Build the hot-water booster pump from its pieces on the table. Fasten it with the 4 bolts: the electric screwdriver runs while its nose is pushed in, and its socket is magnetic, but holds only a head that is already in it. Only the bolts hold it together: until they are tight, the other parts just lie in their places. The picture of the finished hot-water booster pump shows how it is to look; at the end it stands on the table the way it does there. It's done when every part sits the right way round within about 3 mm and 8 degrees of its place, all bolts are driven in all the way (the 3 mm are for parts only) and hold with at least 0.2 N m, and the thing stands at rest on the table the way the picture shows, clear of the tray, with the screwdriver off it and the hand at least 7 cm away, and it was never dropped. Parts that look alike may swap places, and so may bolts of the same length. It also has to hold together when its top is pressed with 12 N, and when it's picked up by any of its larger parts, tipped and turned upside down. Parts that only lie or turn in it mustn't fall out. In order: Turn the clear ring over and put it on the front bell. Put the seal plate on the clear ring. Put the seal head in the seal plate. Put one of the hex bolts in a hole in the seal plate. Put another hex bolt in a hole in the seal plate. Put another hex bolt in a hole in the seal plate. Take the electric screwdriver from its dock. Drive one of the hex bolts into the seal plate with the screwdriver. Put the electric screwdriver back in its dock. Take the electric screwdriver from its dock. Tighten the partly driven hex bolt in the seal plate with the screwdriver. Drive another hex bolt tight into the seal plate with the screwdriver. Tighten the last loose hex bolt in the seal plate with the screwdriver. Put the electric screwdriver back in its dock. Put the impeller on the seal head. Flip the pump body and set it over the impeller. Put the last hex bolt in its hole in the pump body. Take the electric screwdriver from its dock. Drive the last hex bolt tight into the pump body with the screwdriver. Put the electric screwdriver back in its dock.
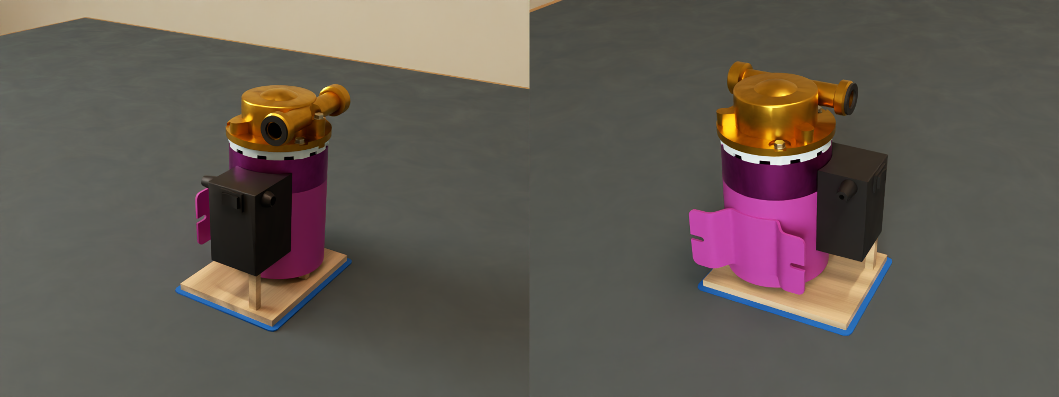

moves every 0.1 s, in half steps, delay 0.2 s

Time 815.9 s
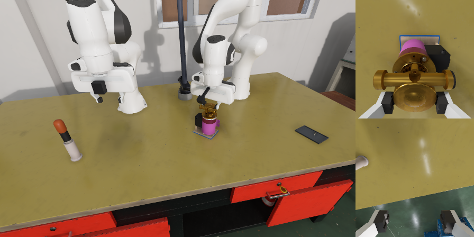C534 R440572384500600500600500492065e398480489 L534607425499600499419500559050e580482504

hold
hold
hold
hold
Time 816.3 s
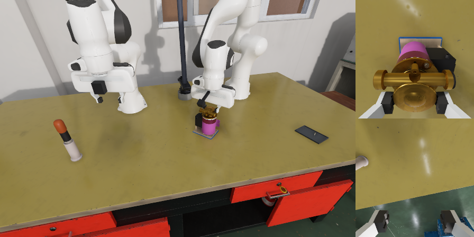C534 R440572384500600500600500492065e398480489 L535609425499600498419500559050e579482503

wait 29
L500500500502500498500
L498500498504502498500
hold
hold
hold
